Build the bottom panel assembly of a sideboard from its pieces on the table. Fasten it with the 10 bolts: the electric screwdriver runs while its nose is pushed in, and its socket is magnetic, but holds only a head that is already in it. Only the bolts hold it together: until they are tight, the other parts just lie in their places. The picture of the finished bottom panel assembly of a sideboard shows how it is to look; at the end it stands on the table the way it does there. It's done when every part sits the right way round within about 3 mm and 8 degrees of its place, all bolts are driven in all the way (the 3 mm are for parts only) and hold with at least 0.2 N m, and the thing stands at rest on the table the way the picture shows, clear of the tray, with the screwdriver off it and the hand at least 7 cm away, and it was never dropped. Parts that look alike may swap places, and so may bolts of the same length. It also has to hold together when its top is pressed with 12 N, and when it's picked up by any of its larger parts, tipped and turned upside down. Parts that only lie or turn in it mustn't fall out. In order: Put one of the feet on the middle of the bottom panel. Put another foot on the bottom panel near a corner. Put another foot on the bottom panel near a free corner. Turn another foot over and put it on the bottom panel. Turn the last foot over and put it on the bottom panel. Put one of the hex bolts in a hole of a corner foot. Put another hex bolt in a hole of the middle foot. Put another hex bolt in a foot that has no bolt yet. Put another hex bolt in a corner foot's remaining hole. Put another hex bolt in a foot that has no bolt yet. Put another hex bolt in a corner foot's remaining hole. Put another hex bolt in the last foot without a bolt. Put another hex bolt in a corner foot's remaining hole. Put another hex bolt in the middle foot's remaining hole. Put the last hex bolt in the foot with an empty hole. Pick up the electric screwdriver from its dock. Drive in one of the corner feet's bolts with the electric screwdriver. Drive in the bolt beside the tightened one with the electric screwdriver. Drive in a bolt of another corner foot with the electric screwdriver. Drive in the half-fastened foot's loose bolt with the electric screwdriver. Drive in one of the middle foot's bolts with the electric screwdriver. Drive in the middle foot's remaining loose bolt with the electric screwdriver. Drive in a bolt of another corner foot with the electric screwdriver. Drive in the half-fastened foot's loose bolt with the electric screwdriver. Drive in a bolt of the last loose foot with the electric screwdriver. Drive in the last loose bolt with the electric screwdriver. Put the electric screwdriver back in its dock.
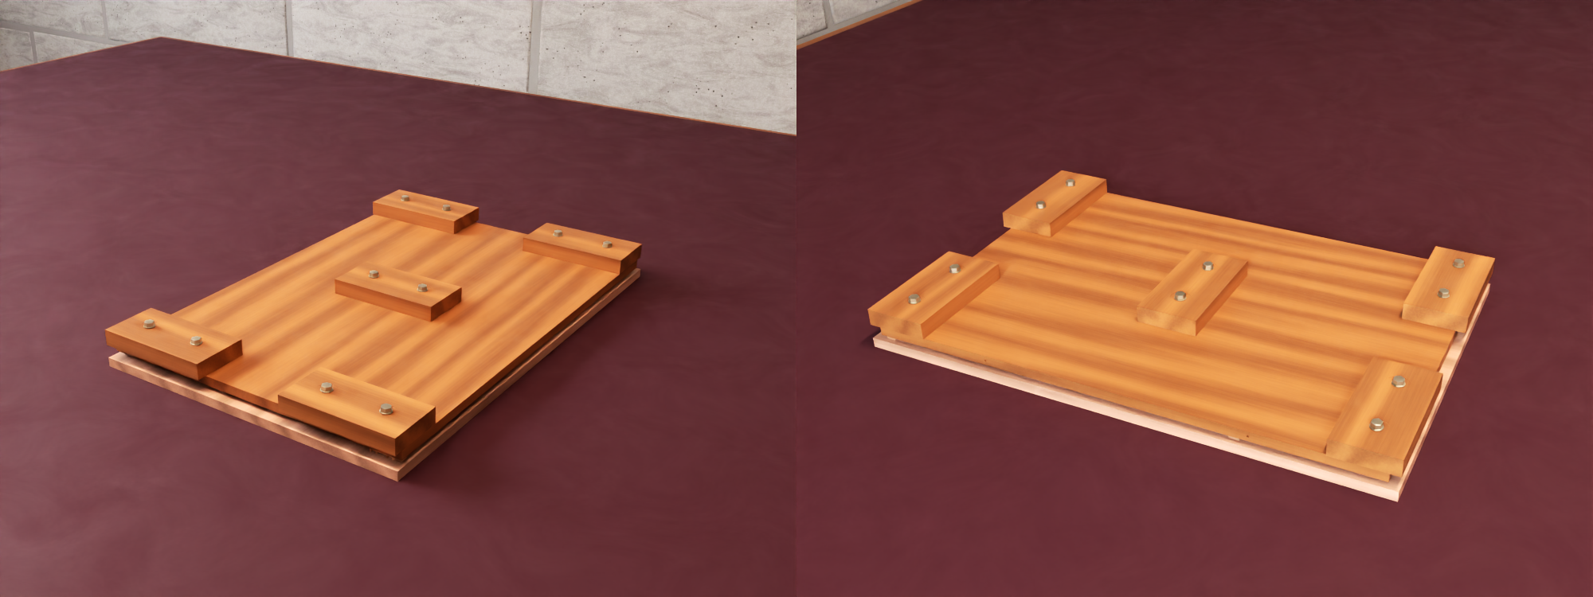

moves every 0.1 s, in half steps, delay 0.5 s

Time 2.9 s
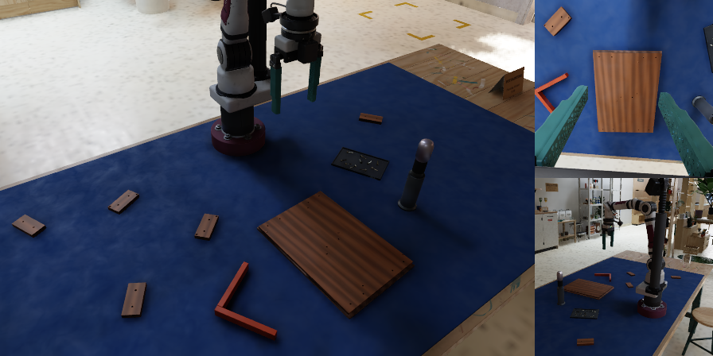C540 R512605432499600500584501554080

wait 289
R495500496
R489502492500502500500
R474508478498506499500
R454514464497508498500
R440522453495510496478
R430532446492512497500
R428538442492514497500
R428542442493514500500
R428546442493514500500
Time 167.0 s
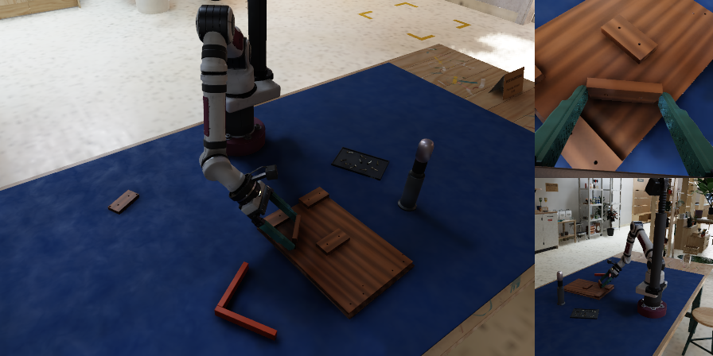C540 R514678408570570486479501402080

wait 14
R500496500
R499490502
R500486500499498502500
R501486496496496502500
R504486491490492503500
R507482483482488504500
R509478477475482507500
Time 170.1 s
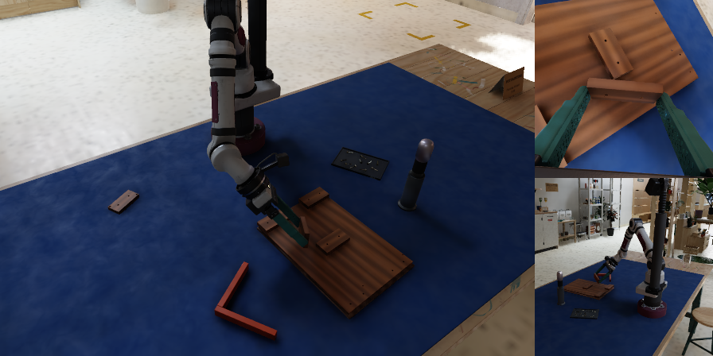C540 R518669399566572479505467406075

R512492474472478512500
R512492477472478514500
R515494476472478514500
R515496476472478514500
R513496475472478514500
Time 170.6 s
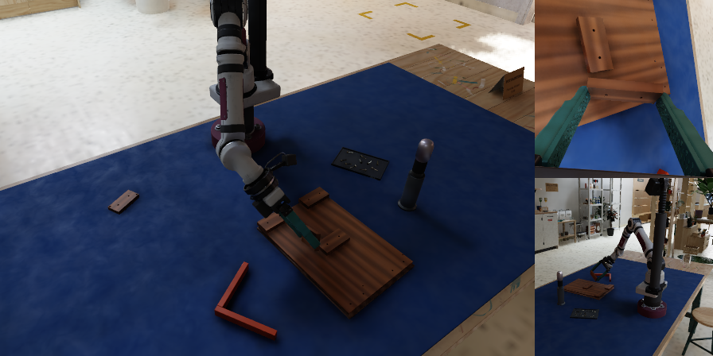C540 R521666392562573472528446420075

R515496476473478517500
R514498478473478517500
R514498478474478515500
R515498479474478515500
R517500477473478517500
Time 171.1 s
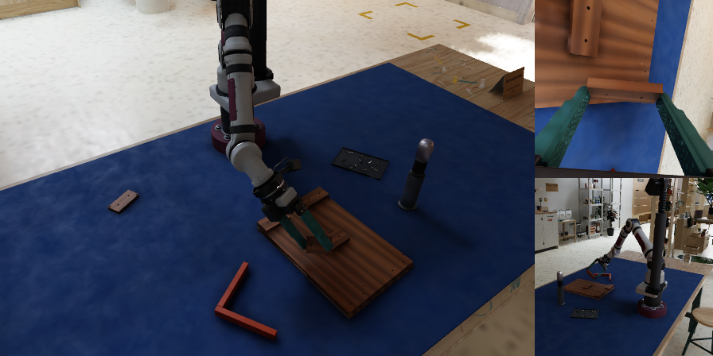C540 R525664386560573467550434444075

R515502479473480517500
R517502480474480518500
R517502480474478518500
R517504480476478519500
R517506480476478519500
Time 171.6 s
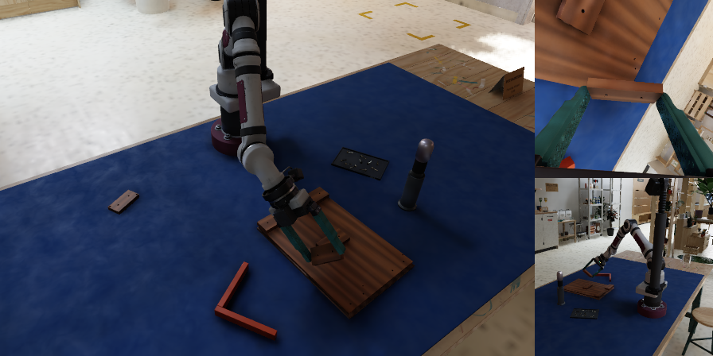C540 R529664380556573461568433472075

R517506480476478519500
R517508483476478519500
R519510484476478519500
R519510484476478519500
R517510483477478521500
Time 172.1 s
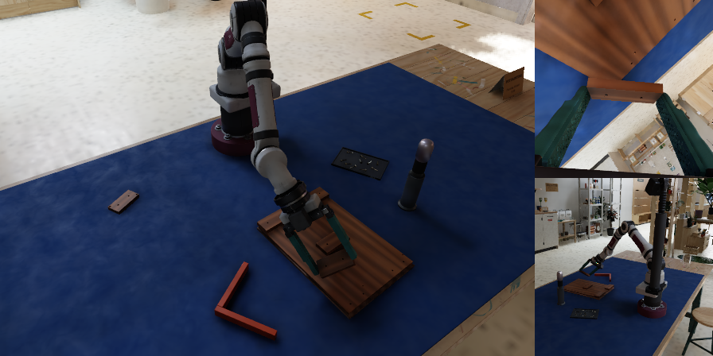C540 R533665375553572455581442502075

R519514484477478521500
R519516484477478521500
R518520486476478522500
R519522487479478522500
R518526489480480520500
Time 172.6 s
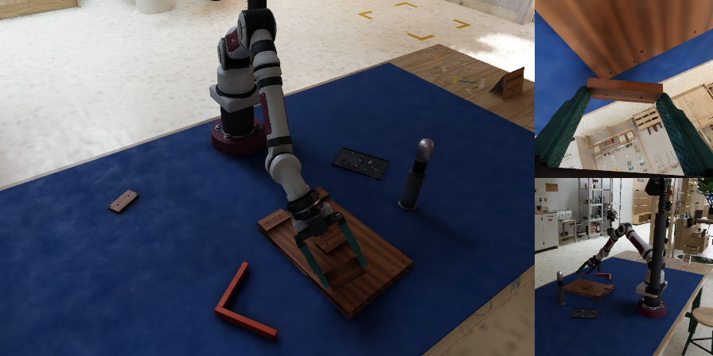C540 R538667370549571450587461530075

R514524491483482517500
R509518494489488512500
R505510496495494506500
hold
hold
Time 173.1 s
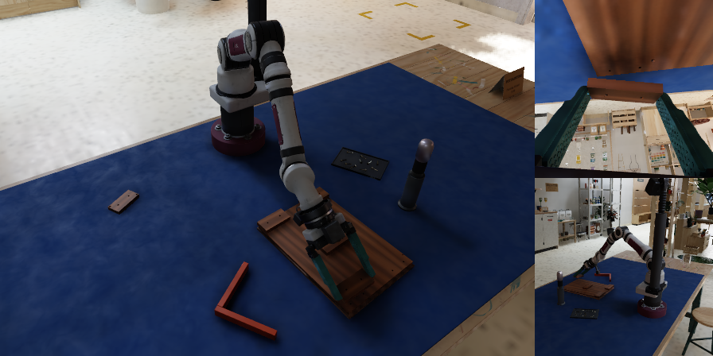C540 R543672367546571446584486553075

R498500499
hold
hold
hold
hold
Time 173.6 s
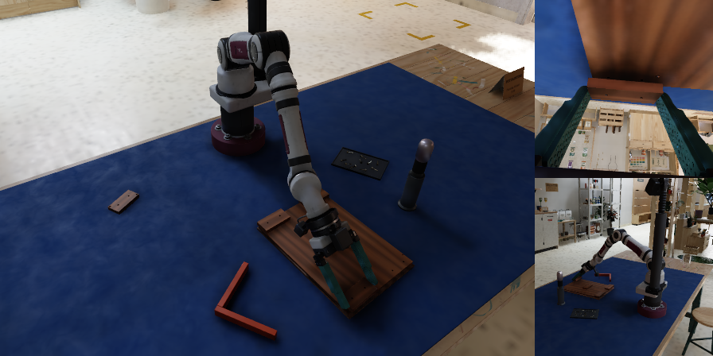C540 R545676365545570445579498561075

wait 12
R500502500499500502500
R502506501500502503500
R502510501
hold
R500504500
hold
hold
hold
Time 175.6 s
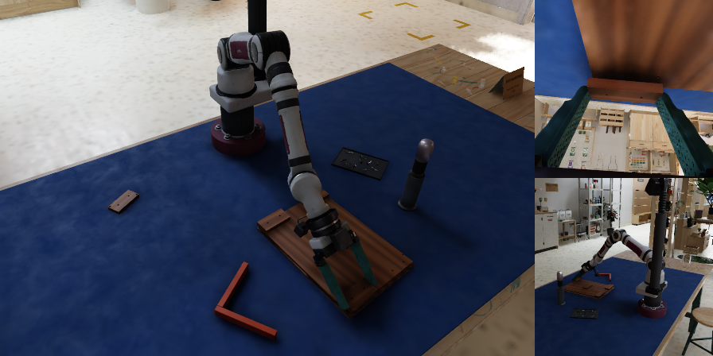C540 R545677365544571444579499561075

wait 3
R500502500
R500504500503500500500
R500506500
hold
R500504500
hold
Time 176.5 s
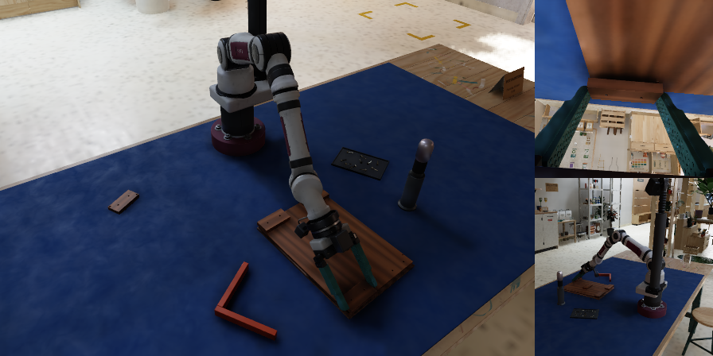C540 R545678365543571444580499561075

R500502500500500500514
hold
hold
hold
hold
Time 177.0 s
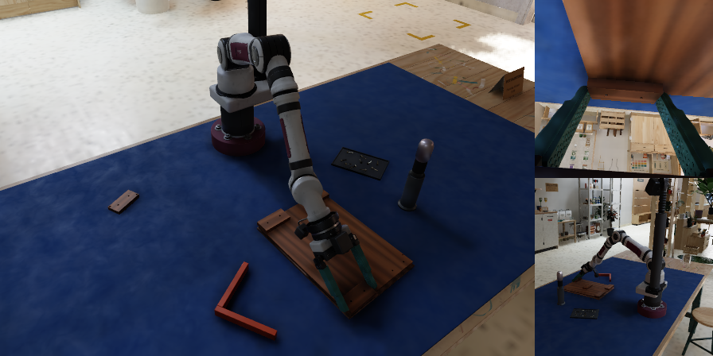C540 R545679365544571445580498561075

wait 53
R500498500499500502500
R500496500498500503500
hold
hold
hold
R500500500500500500460
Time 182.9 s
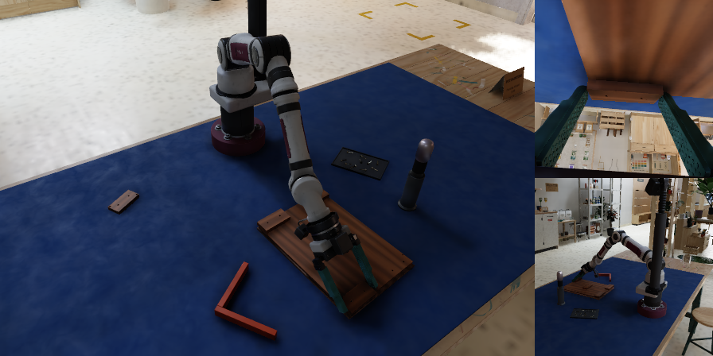C540 R545679365544571445580498561080

R500500500500500500460
R500500500500500500460
R500500500500500500490
R500500500500500500490
R500500500500500500490
hold
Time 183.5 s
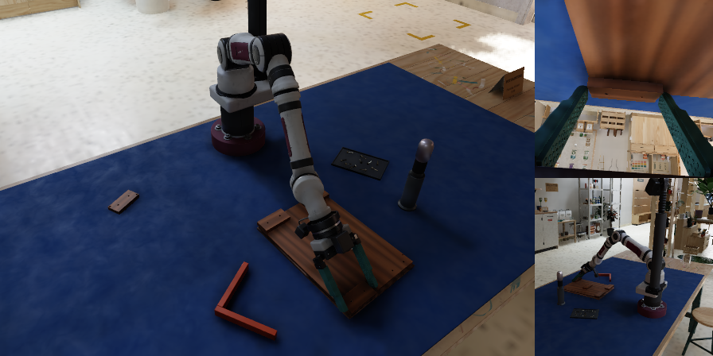C540 R545679365543571444580500561080

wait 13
R500494500
R500484500
R504478501501500498500
R509478504502500497500
R525466511505498489500
R544450518511498481500
R559442528519498477500
R566442538523496475500
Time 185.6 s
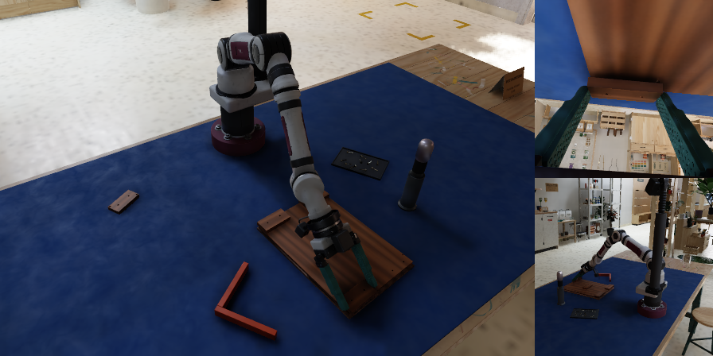C540 R545677365543571444580500561075

R567448544528496476500
R565456550532496476500
R559464555536496482500
R552472558536496484500
R542480561538496488500
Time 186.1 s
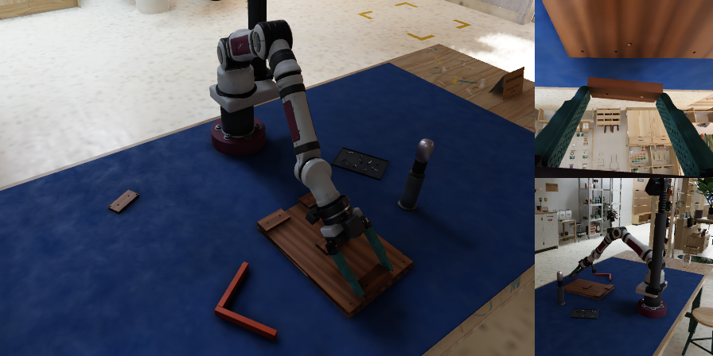C540 R553667369551570450579486560075

R536486563540498492500
R528492563541500498500
R521496563540500502500
R515500561538502506500
R509502559538504508500
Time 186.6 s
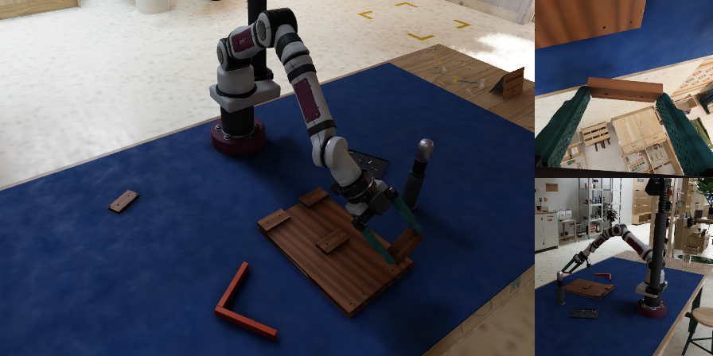C540 R569656382564571471572457554075

R503506557538504513500
R496508556537504514500
R491510553534508518500
R487512548532508521500
R482512544529510524500
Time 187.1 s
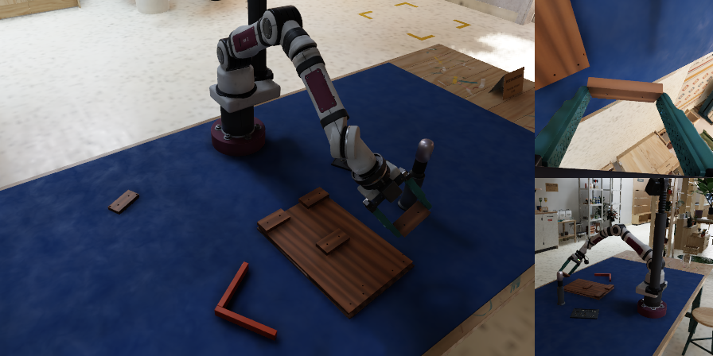C540 R575654396565575493572441537075

R479514542528510526500
R477514538527512527500
R474514533524514528500
R472514532523514529500
R472514529519514531500
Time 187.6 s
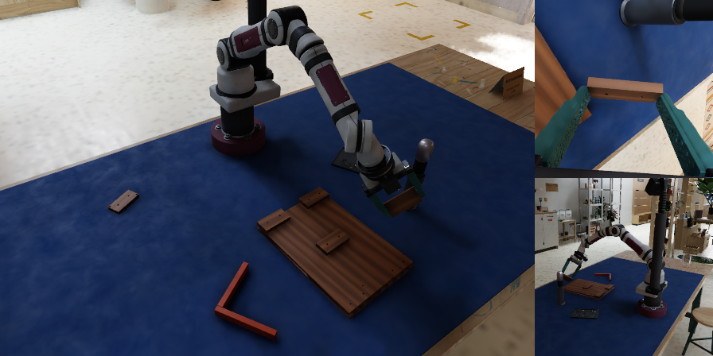C540 R575656411554583516582444512075

R469514525516516532500
R467512521514518532500
R467512518511518533500
R467512515510516534500
R466512512508518533500
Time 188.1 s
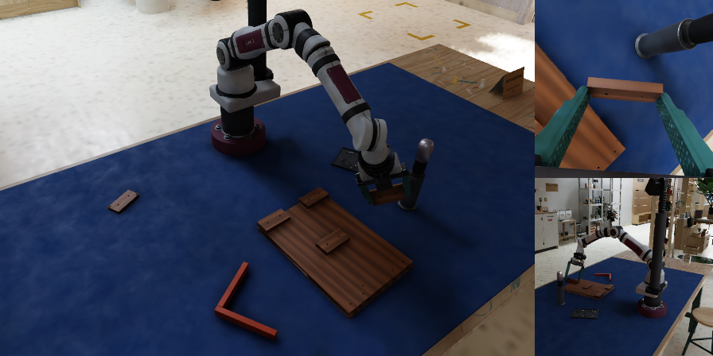C540 R568659420536588530593465490075

R466510510505520534500
R466510510502520534500
R466510505501520533500
R466510502499520532500
R466508502496520532500
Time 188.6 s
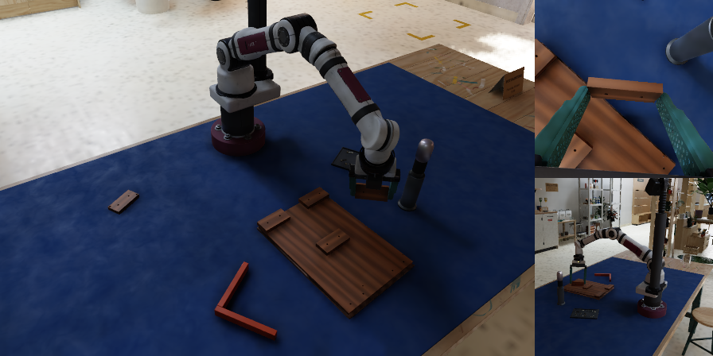C540 R560663425515592536596495473075

R467506501495520534500
R468508499494520532500
R471508496492520531500
R469506495489522532500
R470506493488522531500
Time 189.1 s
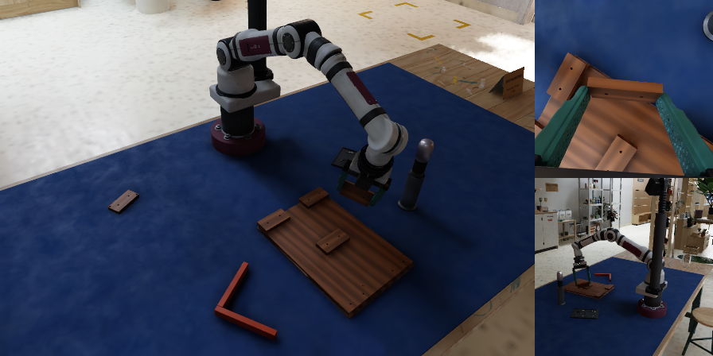C540 R552665427497593537588520457075

R472506494486522529500
R473506493484520528500
R473504493484520528500
R474504491483520527500
R477504491480522527500
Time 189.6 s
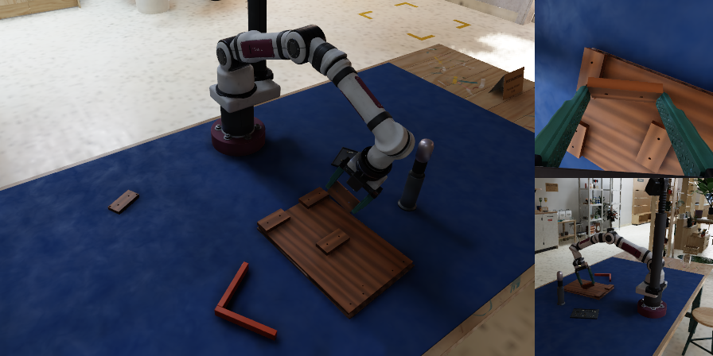C540 R544667426477591535570540440075

R478504489480522527500
R479504487479520525500
R481506489478520523500
R481506489475520524500
R483508490475520524500
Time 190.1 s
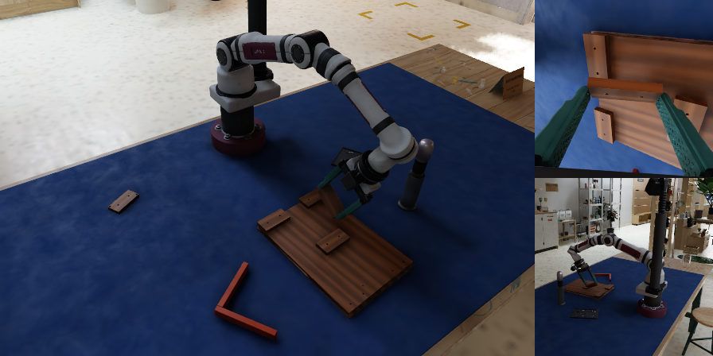C540 R536668424459587528542546422075

R484508488476518522500
R485508487475518521500
R487510488473518520500
R487514488471518519500
R488518489473516517500
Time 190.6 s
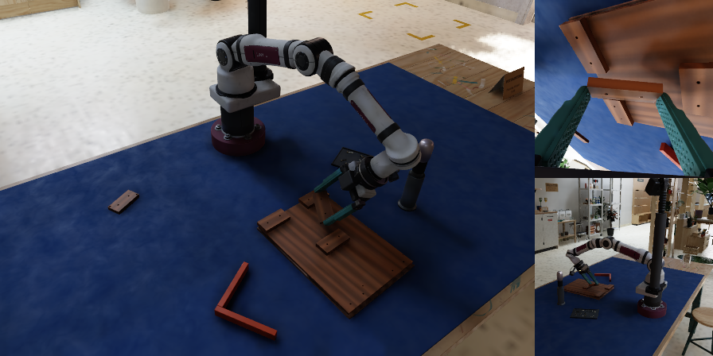C540 R531670421445581521516535408075

R492522491477514515500
R495524494483510510500
R496524495491506506500
R498518499
R500512500
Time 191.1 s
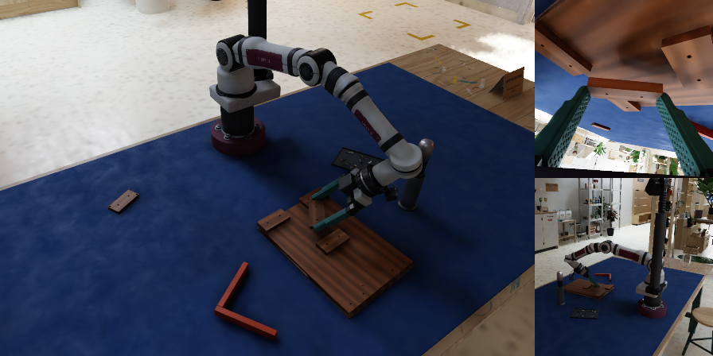C540 R527672418434573514495514401075

hold
R500504500
R500502500498500499514
hold
hold
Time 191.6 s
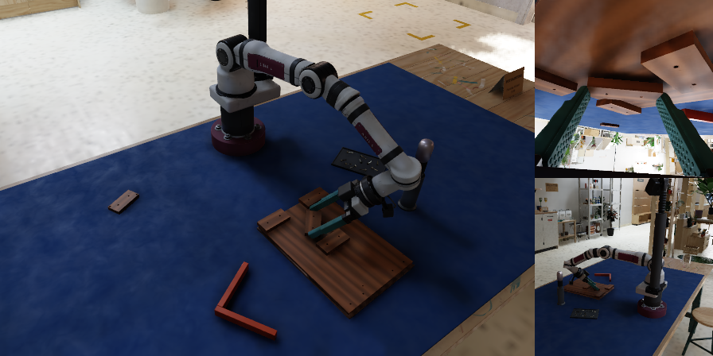C540 R525678417428569510486500401075

hold
hold
hold
hold
hold
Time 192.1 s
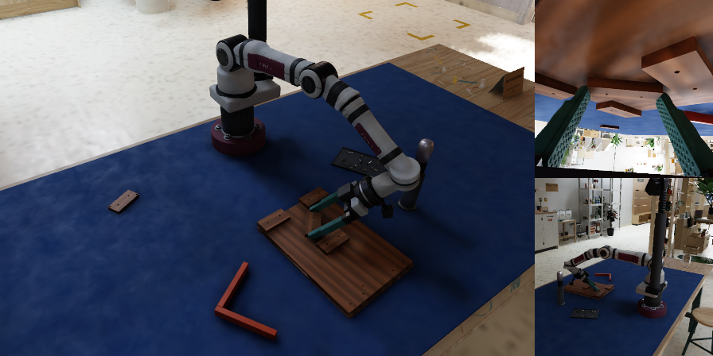C540 R525679417429570510486499401075

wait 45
R500498500500500497500
R500498500500500493500
R501498498499500484500
R501496498498500476500
R503496500495500469500
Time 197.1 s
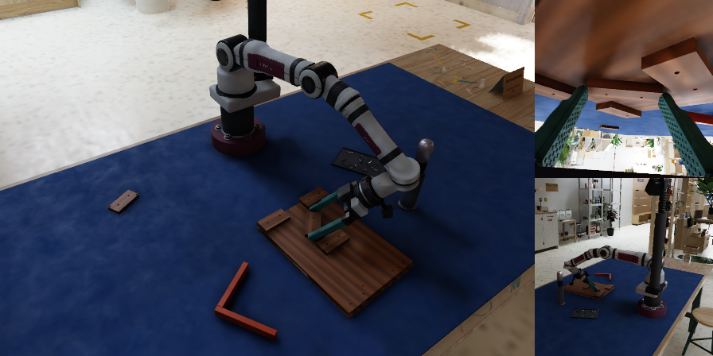C540 R525679417429570510486499401080

R504496501496500465500
R504496501496500462500
R504496501496502462500
R503498500494502464500
R504500498494500464500
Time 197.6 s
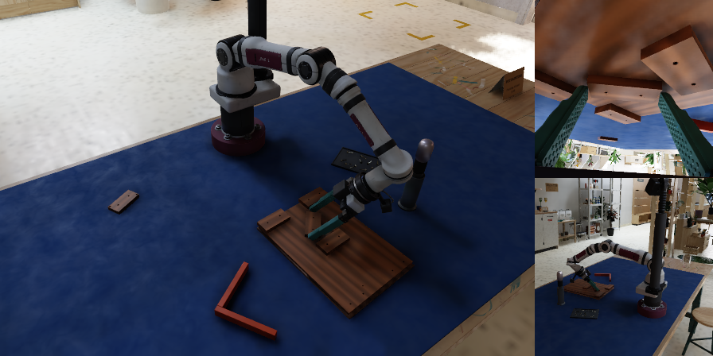C540 R525678417438578509486500401080

R506500499496500462500
R503500500497500463500
R503502500496500465500
R503504500494500464500
R503504500496500462500
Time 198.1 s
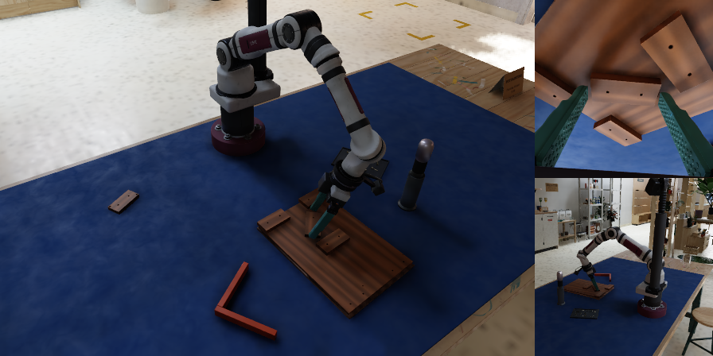C540 R526678417467594505486500401080

R503504500497500463500
R503504500496500465500
R503504500495500469500
R501504498497502478500
R501502498498502486500
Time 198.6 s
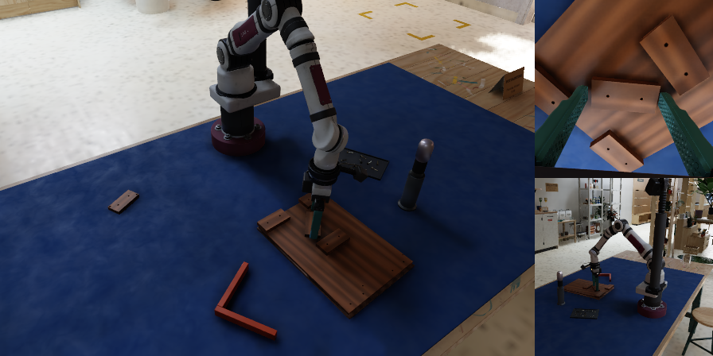C540 R527678417499600500486500401080

R501500498
hold
hold
hold
R500500500500500500460
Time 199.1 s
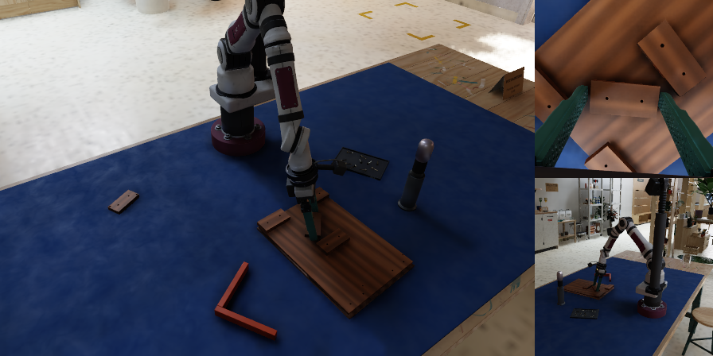C540 R527680417525597497486500401080

R500500500500500500460
R500500500500500500460
R500500500500500500490
R500500500500500500490
R500500500500500500490
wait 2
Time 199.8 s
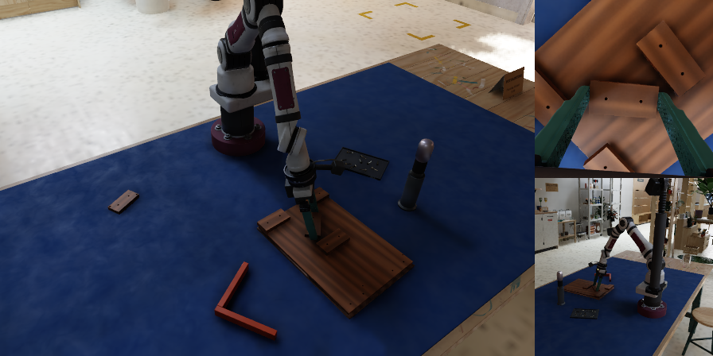C540 R527680417526596497485500401075

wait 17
R500492500
R502482501
R504478498
R508478496500504500500
R521470485500512500500
R536456474500520500500
R549450464501528498500
R557454460501534498500
R562466456500536500500
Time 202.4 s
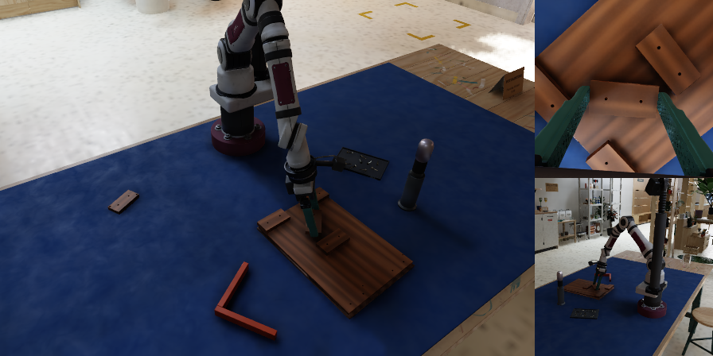C540 R528677417526596496485500401075

R563480454498538499500
R564494453498538499500
R565504451498538499500
R564518453497538498500
R563532454497536498500
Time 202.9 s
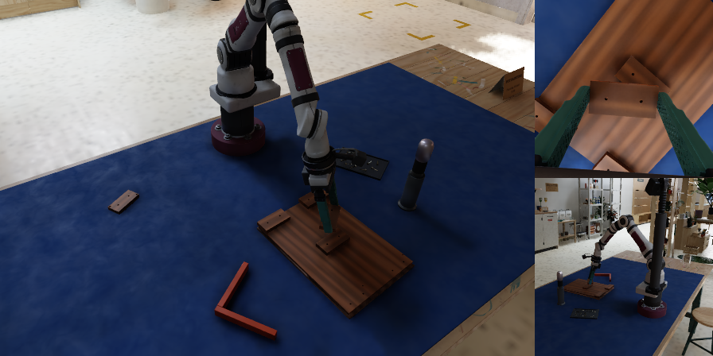C540 R537666410525597492466501406075

R561544458497534498500
R554550460498530499500
R538544471497522498500
R523534482497514498500
R512520491
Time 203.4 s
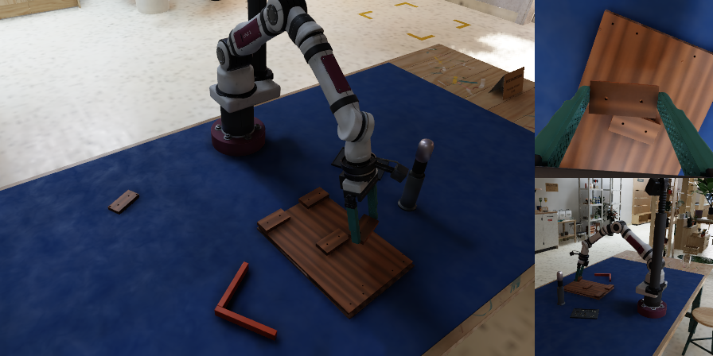C540 R554665398520597485437501423075

hold
hold
hold
hold
hold
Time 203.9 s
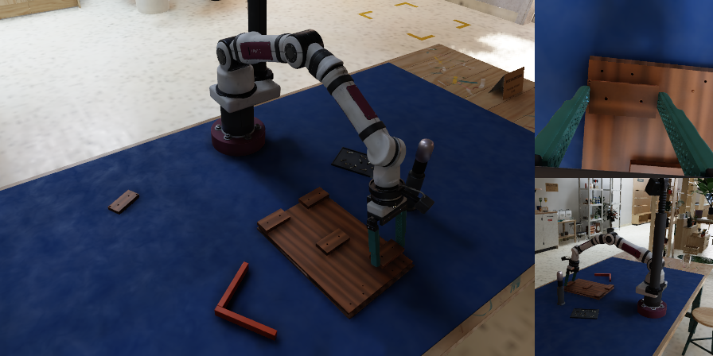C540 R565675390517596479420501439075

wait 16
R501500498
R505502496
R513504492
R520504490
R522504487
R521506488
R517506490
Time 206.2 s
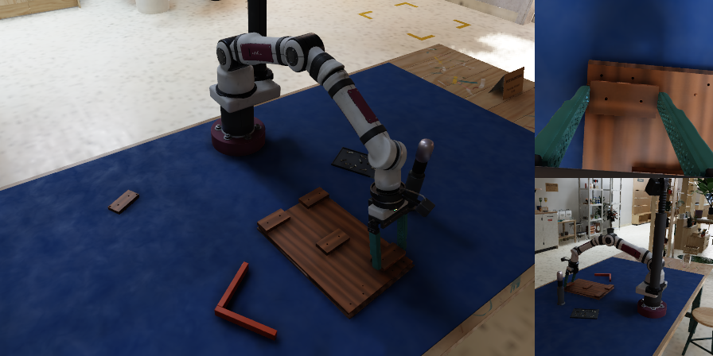C540 R566677389517596479420501440075

R509506494
hold
hold
hold
hold
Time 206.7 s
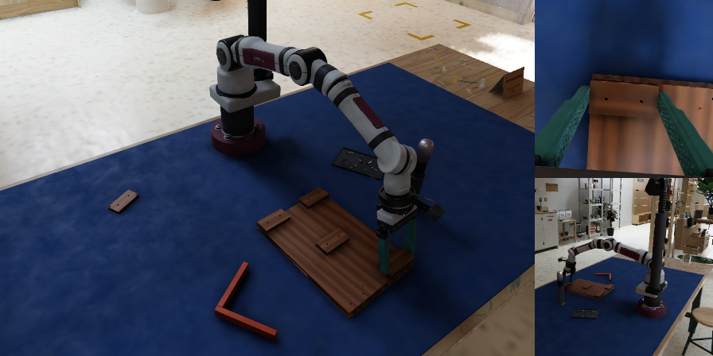C540 R570678387517596479420501440075

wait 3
R500502500
R500504500
R500504500
R500504500
R500504500
R500504500
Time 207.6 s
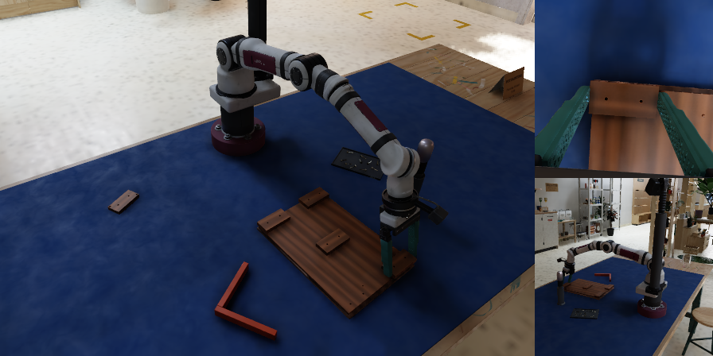C540 R571678386517596479420501440075

hold
R500502500500500500514
hold
hold
hold
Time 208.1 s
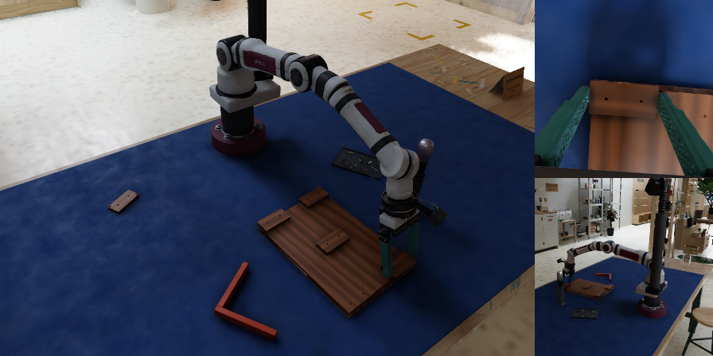C540 R571679386517596479420501440075

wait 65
R500496500
R500488500
R499480502
R493482502502500501500
R482484507503498502500
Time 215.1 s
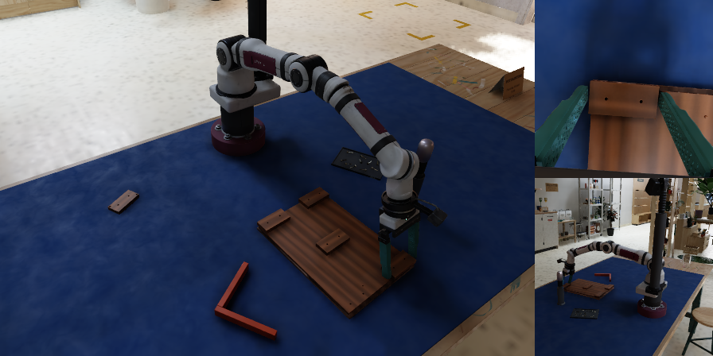C540 R571680386517596479420501440080

R458480514506496505500
R433474523510496507500
R414474529513494509500
R405478532513494512500
R398482534515494513500
